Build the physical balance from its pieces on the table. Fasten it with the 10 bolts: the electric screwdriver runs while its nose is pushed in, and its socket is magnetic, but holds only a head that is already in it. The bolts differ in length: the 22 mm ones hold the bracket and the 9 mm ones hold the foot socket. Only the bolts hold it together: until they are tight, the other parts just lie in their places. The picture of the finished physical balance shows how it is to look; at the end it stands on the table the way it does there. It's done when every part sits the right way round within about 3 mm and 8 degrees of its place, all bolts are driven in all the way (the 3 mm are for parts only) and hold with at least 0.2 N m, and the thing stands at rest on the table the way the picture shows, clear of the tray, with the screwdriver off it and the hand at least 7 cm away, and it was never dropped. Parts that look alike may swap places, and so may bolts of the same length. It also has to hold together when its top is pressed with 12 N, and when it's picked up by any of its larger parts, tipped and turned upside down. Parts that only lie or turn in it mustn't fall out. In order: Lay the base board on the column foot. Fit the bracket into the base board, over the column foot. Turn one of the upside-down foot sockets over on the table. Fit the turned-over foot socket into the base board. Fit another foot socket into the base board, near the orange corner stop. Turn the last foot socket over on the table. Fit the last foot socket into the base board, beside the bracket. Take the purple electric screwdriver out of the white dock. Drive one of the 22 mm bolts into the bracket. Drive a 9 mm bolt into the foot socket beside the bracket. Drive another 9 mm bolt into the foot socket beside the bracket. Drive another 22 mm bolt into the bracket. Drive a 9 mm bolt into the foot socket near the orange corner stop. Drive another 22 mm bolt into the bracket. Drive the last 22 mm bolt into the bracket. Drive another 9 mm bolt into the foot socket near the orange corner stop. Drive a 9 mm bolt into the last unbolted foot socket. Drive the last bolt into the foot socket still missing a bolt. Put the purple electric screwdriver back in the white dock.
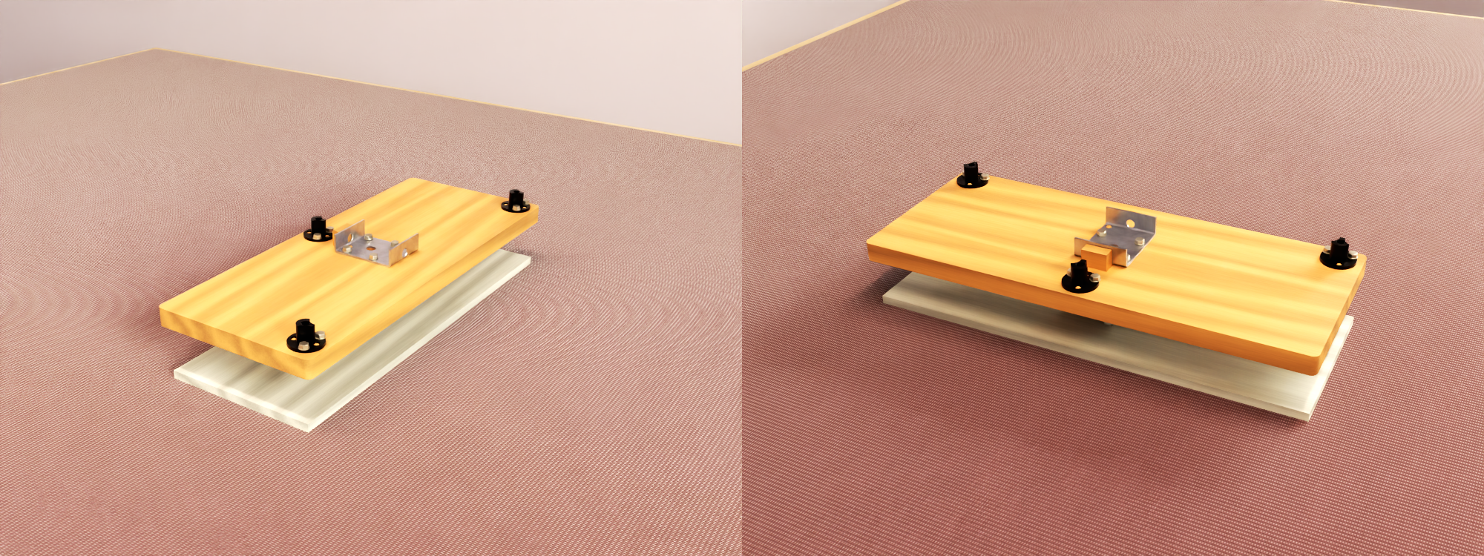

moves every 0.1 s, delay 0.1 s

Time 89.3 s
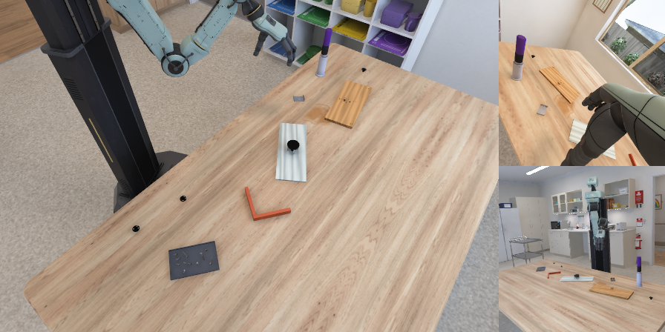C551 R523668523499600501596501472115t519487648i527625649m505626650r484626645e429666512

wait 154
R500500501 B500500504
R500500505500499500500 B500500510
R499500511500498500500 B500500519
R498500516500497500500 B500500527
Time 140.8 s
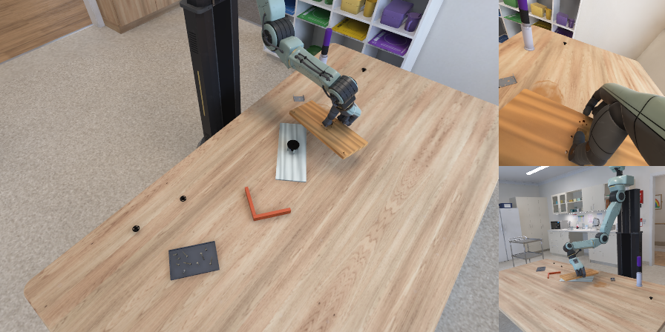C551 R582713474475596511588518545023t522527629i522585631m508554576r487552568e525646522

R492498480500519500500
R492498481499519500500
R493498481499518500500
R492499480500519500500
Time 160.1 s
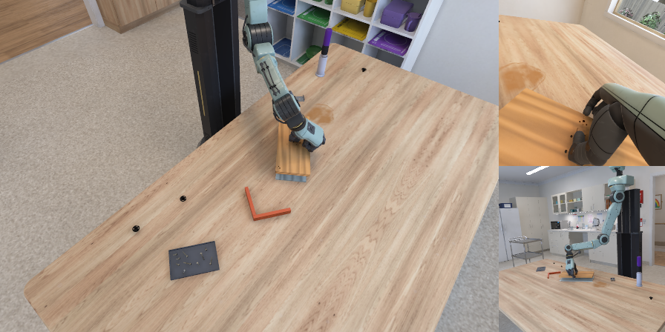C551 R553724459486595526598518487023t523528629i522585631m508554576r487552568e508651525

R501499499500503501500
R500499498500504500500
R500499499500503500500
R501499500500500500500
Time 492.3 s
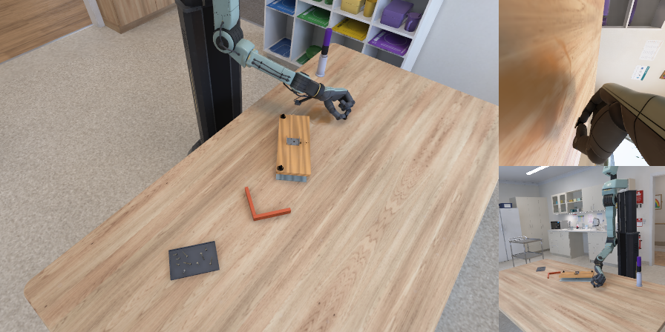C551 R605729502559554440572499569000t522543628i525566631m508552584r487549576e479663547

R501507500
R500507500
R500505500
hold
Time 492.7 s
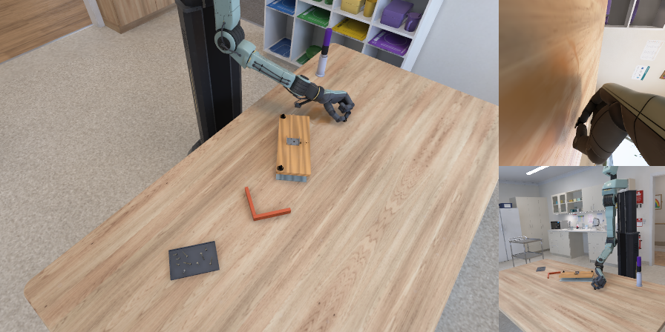C551 R605732502559554439572500569000t522543628i525566631m508552584r487549576e480663547

hold
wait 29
Rt499501500
hold
hold
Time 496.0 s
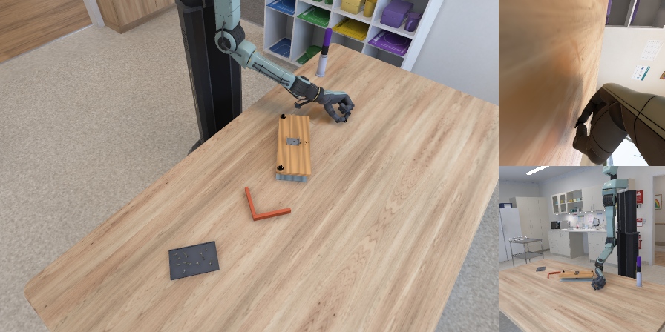C551 R605732502559554439572500569000t522543628i525566631m508552584r487549576e480663547

hold
hold
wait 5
Rt500502499
hold
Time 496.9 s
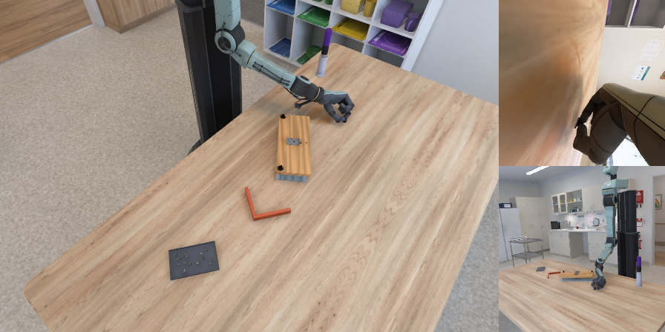C551 R605732502559554439572500569000t522543629i525566631m508552584r487549576e480663547

hold
hold
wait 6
Rt500501500i500499500
Rt500499500i500501500
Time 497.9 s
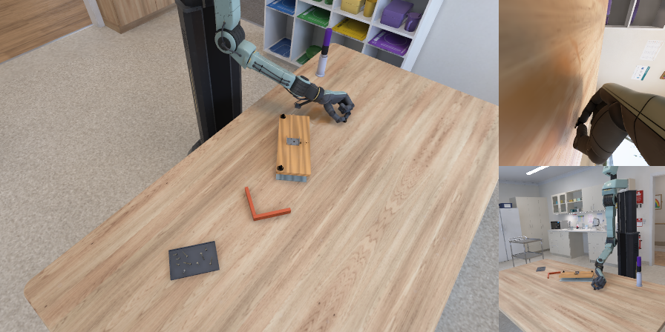C551 R605732502559554439572500569000t522543628i525566631m508552584r487549576e480663547

hold
hold
Rt500498500i500502500
Rt500496500i499506500m500500502r500500502
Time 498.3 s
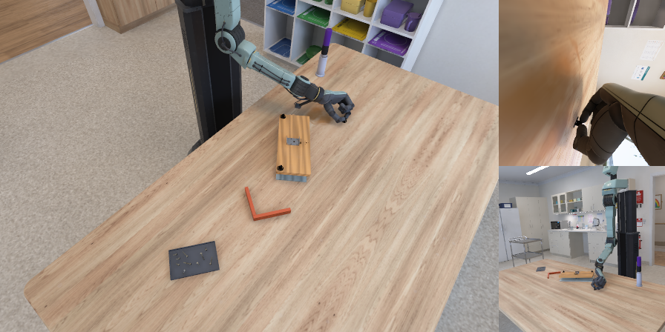C551 R605732502559554439572500569000t522541628i525567631m508552584r487549576e480663547

Rt501493501i499509500m500500503r500500503
Rt501490501i499511500
Rt501491502i499509500m500500503r500500502
Rt500496500
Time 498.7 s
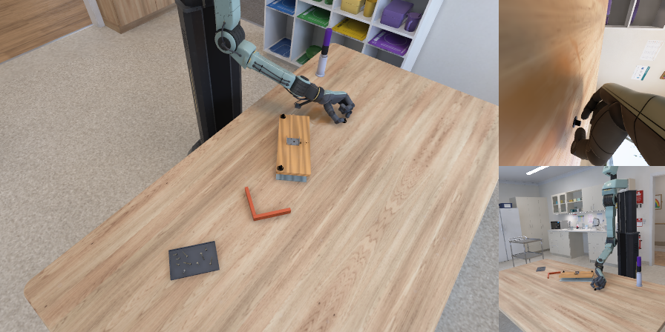C551 R605732502559554439572500569015t522532630i524579631m508552588r487549579e480663547

Rt500500499
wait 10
Rt500501500i500499500
R500493500
R500486500i500498500
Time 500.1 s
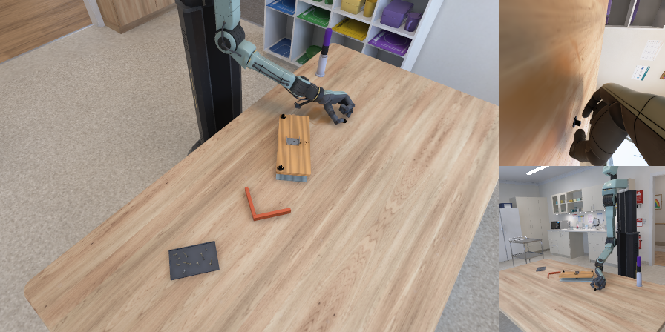C551 R605732502559554439572500569015t522532629i523581631m508552589r487549579e480663547

R501483499501500501500t500502500i500498499
R504484498502501502500t500504499i500496498m500500497r500500498
R510490498506502504500t500501500i500500499m500500501r500499500
R516497497511503507500i500501500
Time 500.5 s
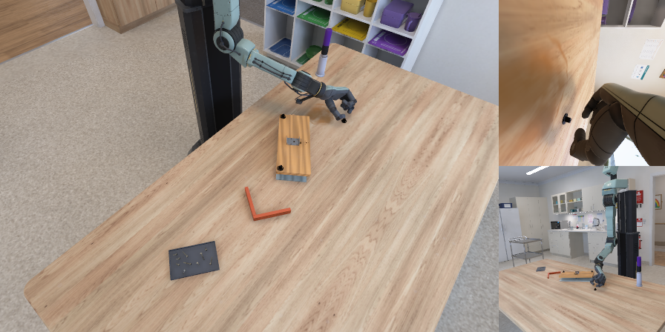C551 R606725502557557440573499569011t522535628i523578630m508552587r487549578e480663547

R520501496513503509500
R521501496513504510500r500500501
R521500496514504511500
R520499496514504511500
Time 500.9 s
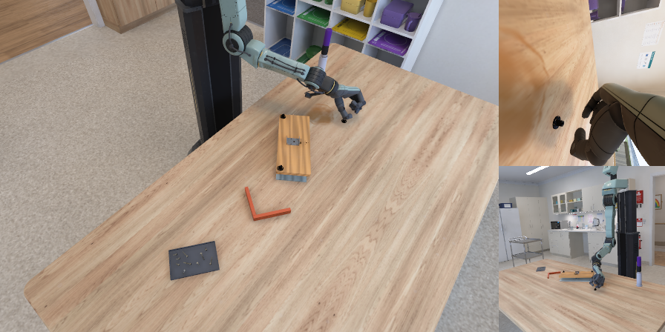C551 R614726501544574450576497564013t522534629i523579630m508552590r487548580e494662541

R520499496514504510500
R521500496514504510500
R521501496513504510500
R521501496513503510500
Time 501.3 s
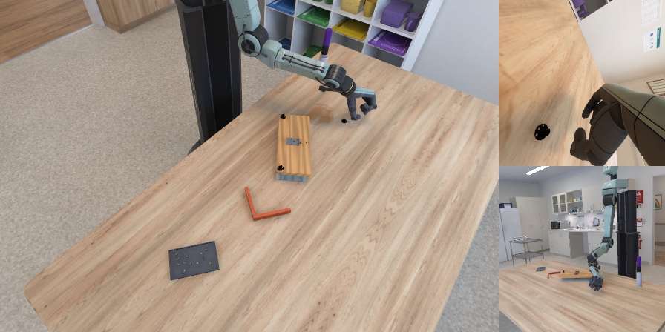C551 R623727500529589465581497559013t522534629i523579630m508552590r487548580e510658533

R521502496514503510500
R521501495514504510500
R519501495512504509500
R517501496511503508500
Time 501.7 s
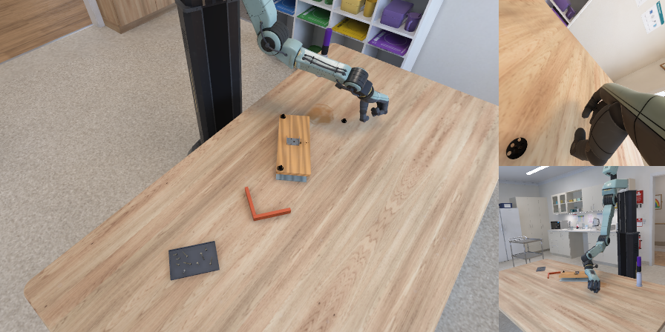C551 R631728499513598483584499554013t522534629i523579630m508552590r487548580e529648523

R514501497509502506500
R508499498505502503500
R502499499502501501500
hold
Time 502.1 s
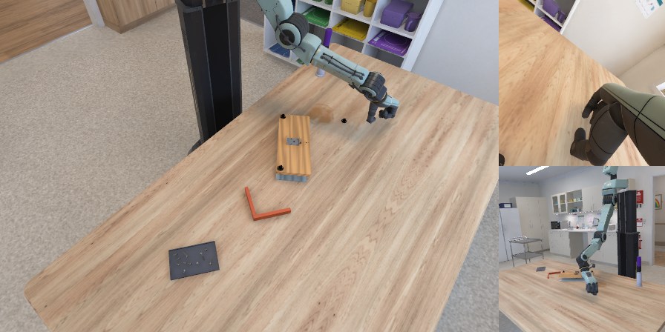C551 R636729498504600494586500551013t522534629i523579630m508552590r487548580e538641518

hold
hold
hold
hold
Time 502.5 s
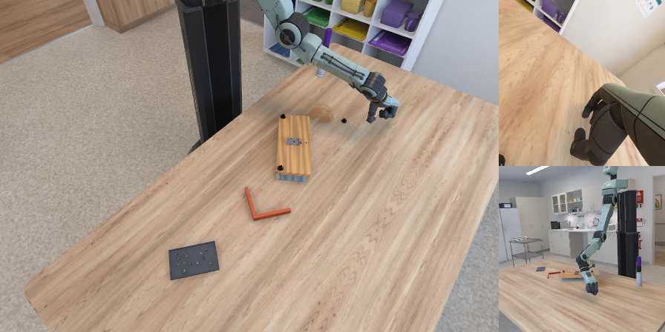C551 R636729498504600494586499551013t522534629i523579630m508552590r487548580e538641518

hold
hold
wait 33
R499500500
R492500501501501501500
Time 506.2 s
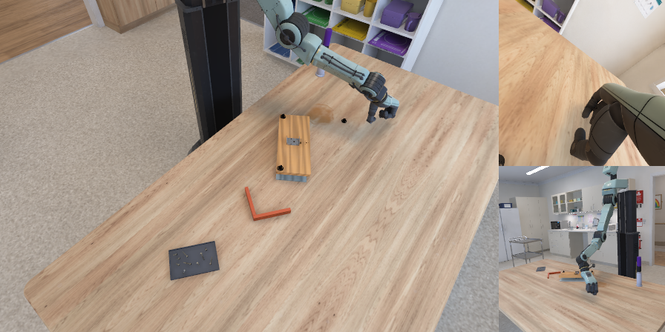C551 R636729498504600494586499551013t522534629i523579630m508552590r487548580e538641518

R483501502503504502500
R473503504505506502500
R466504505507507502500
R461504505507508503500
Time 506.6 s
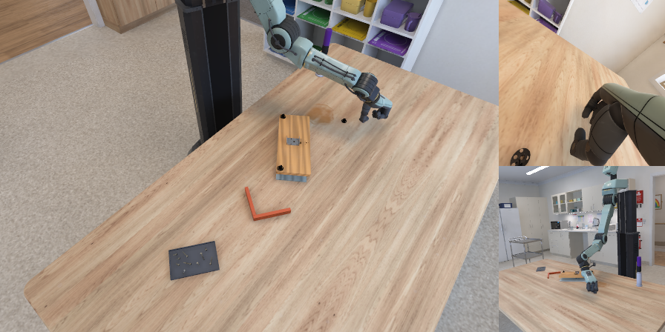C551 R625730500501600500590499544013t522534629i523579630m508552590r487548580e527649521

R460504505508509504500
R462504505508508504500
R466503505507507503500
R474504504505506502500
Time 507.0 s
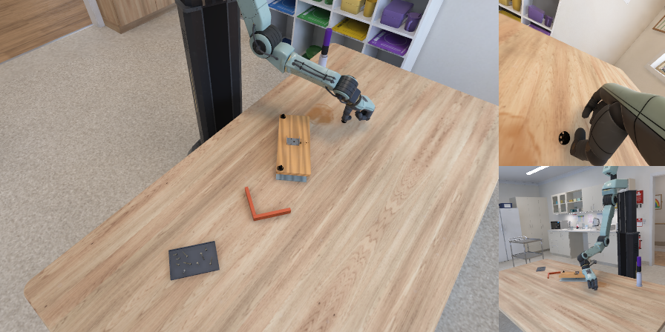C551 R608731502497599511595499533013t522534629i523579630m508552590r487548580e512656527

R482506503503504502500
R490509501502502502500
R496512500
R500511500
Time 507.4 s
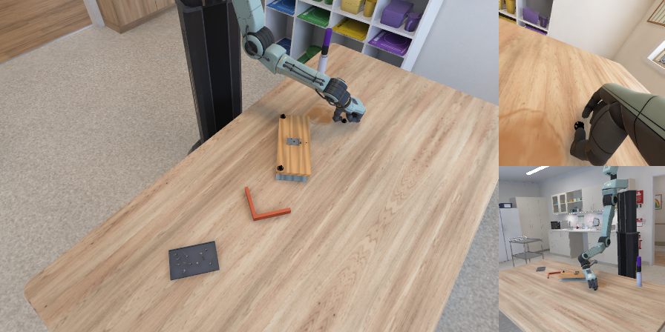C551 R603735503496599515596500529013t522534629i523579630m508552590r487548580e509658528

R501508501
R500504501
hold
hold
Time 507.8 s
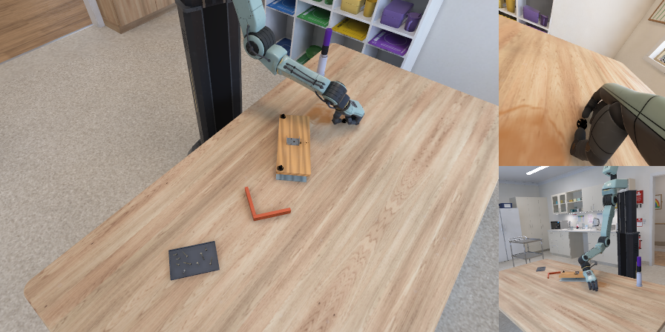C551 R603737503496599515596500529012t522534628i523579630m508552590r487548580e509657527

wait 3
R500501500
Rt500499500
R500501500
hold
R500501500i500500501
Rt499499501
hold
hold
Rt500502500i500498500
Rt500504500i500495500
hold
Rt500504500i501495500
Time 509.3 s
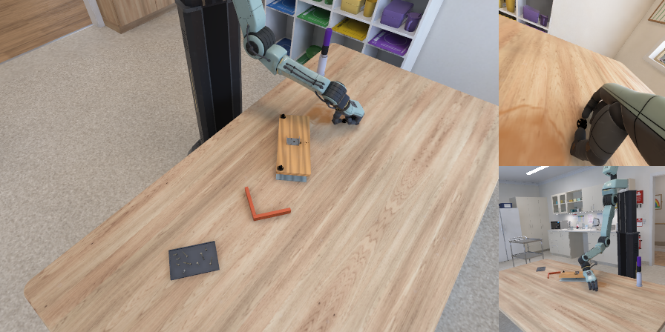C551 R603737503496599514596500529009t522536628i523576630m508552590r487548580e509657527

Ri501495500
Rt500500501i500498500
Rt500499499i500498499m500500499r500500499
Rt500500499m500500496r500500497
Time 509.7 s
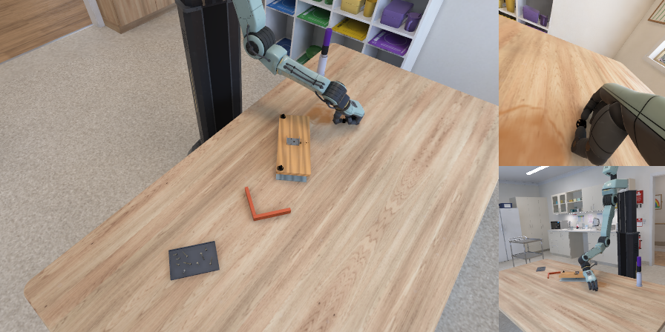C551 R603737503496599514596500529007t522537629i524574631m508552590r487548580e509657527

R499499500t500502499i500497499r500500496
R499495500m500500496r500500496
R500491500m500500496r500500497
R500490500r500501497
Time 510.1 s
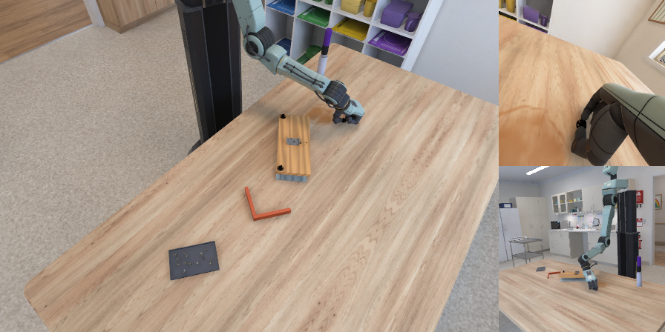C551 R603735503496599514596500529007t522537628i524573631m508552584r487548575e509658528

R500493500m500501497
R501497500
hold
hold
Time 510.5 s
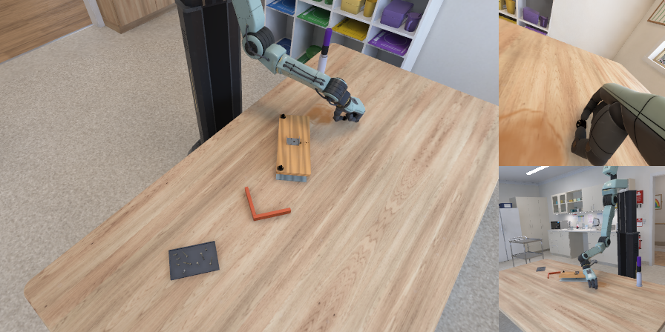C551 R603733503496599514596500529007t522537629i524573631m508553582r487549573e508658528

hold
hold
Rm500500501
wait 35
R498499499
R494494494500497500500
R489488487500494500500
